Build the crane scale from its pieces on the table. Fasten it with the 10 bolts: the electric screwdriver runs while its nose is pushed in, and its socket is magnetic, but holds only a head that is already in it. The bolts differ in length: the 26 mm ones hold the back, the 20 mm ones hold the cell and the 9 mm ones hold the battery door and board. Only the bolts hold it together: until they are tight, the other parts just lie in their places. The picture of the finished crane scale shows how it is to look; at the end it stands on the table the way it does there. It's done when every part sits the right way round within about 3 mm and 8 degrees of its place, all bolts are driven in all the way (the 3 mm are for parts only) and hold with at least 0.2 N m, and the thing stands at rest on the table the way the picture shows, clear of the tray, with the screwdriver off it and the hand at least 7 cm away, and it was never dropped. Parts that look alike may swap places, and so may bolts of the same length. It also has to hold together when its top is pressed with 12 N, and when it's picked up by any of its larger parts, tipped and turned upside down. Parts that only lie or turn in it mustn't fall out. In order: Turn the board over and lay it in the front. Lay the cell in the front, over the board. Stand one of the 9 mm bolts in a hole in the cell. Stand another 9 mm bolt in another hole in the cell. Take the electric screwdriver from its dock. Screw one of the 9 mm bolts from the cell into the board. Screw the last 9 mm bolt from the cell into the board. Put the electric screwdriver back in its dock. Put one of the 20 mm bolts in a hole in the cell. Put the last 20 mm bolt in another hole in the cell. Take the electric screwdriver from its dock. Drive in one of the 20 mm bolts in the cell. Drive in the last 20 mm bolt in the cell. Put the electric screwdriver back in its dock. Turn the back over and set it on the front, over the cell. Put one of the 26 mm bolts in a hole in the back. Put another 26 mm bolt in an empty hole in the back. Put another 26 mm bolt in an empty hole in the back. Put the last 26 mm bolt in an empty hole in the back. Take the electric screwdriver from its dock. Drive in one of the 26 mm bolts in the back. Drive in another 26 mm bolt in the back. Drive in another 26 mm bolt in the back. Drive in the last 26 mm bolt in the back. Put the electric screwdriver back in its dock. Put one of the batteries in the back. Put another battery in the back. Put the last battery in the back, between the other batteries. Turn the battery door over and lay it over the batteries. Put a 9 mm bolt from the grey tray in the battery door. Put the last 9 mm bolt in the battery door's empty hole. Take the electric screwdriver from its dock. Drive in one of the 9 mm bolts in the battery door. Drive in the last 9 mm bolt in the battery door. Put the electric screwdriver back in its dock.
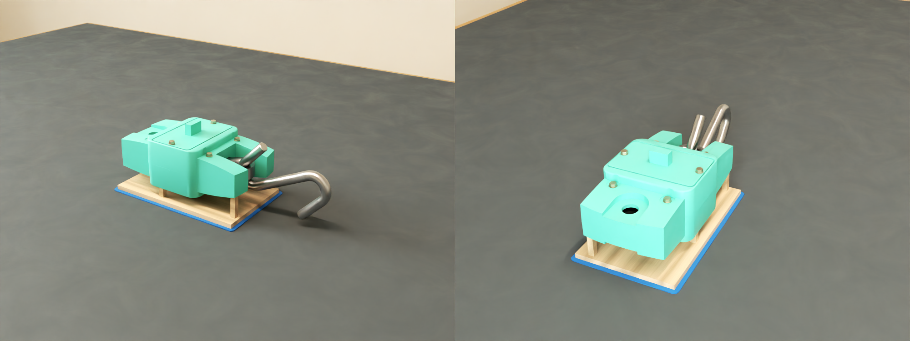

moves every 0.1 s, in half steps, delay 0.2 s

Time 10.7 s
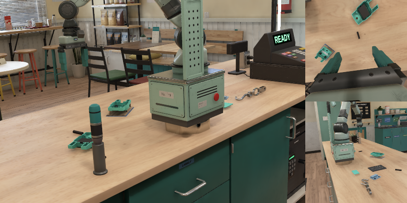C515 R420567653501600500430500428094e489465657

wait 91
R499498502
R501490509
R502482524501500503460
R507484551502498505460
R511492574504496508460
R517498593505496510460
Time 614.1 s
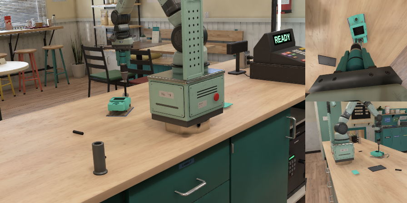C515 R464581735500600500403500525036e500465690

R500498500
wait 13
R502500501
R501502503
R501502503
R499502502
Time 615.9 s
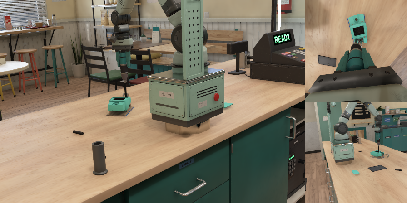C515 R464582735500600500403500525036e500465690

R500500500
R501498498
R501498496
R503498499
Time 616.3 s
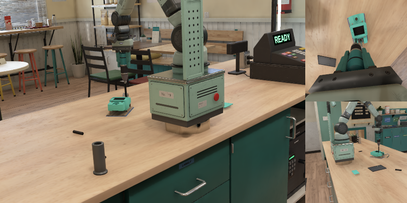C515 R464583735500600500403500525036e500465690

R502498501
R501500503
hold
R499500504
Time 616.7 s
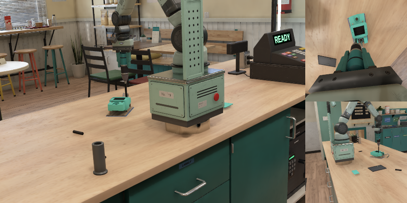C515 R465583735500600500403500525036e500465690

R497500501
hold
R497500497
R499500497
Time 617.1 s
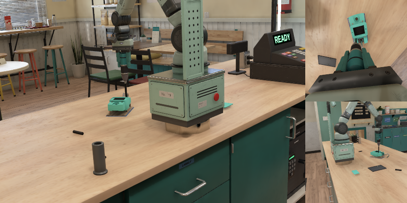C515 R464583735500600500403500525036e500465691

R501502498
R503504499
R500506500
R500508500
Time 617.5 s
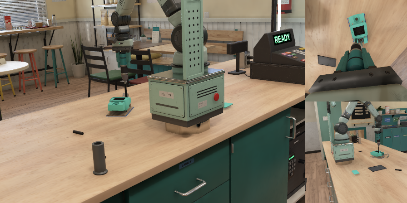C515 R464583735500600500403500525036e500465690

R500508500
R500508500
hold
R500506500
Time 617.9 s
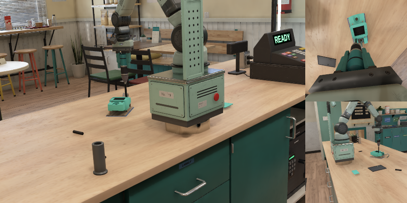C515 R464584735500600500403500524036e499465691

hold
hold
hold
hold
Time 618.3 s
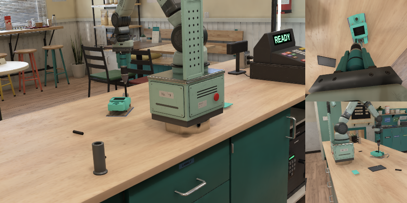C515 R464584735500600500403500524036e499466691

hold
R500506500
R500508500
hold
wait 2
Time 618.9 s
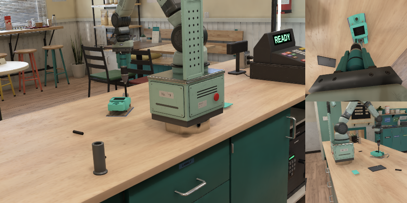C515 R464584735500600500403500525036e499466691

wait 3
R501502498
R501490498
R501482498
R500486500
hold
hold
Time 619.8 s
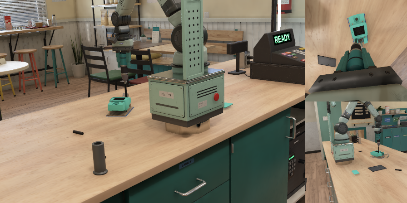C515 R464582735500600500403500525036e500465690

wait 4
R500492500
R500482500
R486478503
R463480508
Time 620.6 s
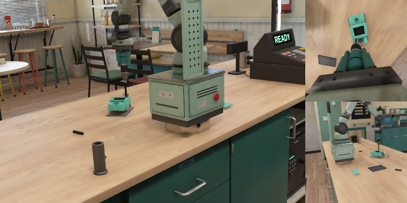C515 R464581735500600500403500525036e501464690

R452488510
R452496510
R459506508
R473514503
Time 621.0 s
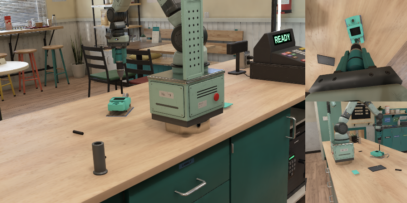C515 R458578736500600500403500525036e499465689

R487514502
R495510502
R499506502
hold
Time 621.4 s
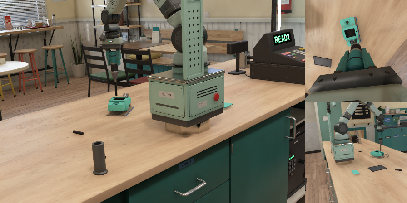C515 R452580737500600500403500525036e494469691

hold
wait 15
R502500501
R502502501
R499504502501500498500
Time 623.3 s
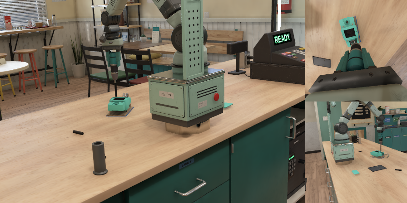C515 R452581737500600500403500525036e493469692

R497504501
R498502499
R501500498
R503500497
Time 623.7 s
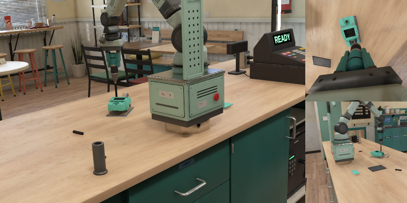C515 R452583738501600500403500525036e493470692

hold
R504500499
R504500501
hold
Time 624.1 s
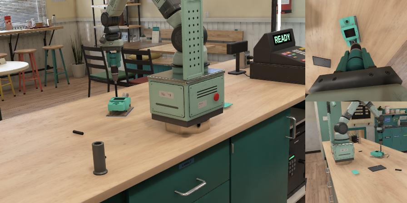C515 R452583737500600501403500525036e493469692

R499500502
R497502503
R496502501
R496502499
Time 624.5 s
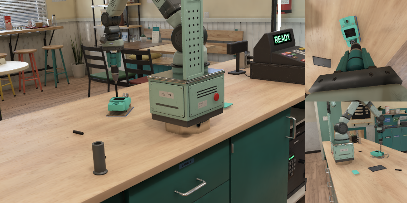C515 R452583738500600500403500525036e493470692

R499504497
hold
R503506499
R502508501
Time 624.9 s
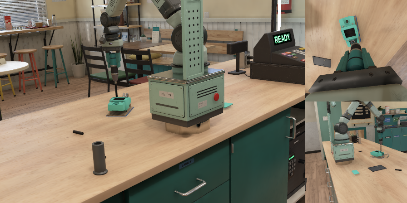C515 R452583737501600501403501525036e492470692

R502508501
R500508500
hold
R500506500
